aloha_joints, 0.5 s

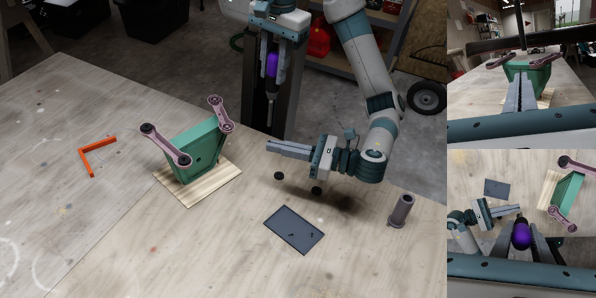R joints 110 -22 -85 58 -73 97 -89, 510 285 430, 0 0 -100, -16 -99 0, 33. L joints 5 38 9 95 -58 85 -76, 515 304 213, 19 -98 -7, -98 -19 0, 2. Torso joints 751. Base. Camera 1257 616 976, -61 -38 -70, -53 85 0
[0.086, 0.665, 0.160, 1.650, -1.010, 1.476, -1.319, 0.02, 1.921, -0.393, -1.487, 1.011, -1.269, 1.690, -1.547, 0.26, 0.751, 0.000, 0.000, 0.000]

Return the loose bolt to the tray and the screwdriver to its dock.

[0.213, 0.880, -0.047, 1.679, -1.413, 1.498, -1.188, 0.03, 1.919, -0.391, -1.488, 1.015, -1.270, 1.688, -1.545, 0.18, 0.754, 0.000, 0.000, 0.000]
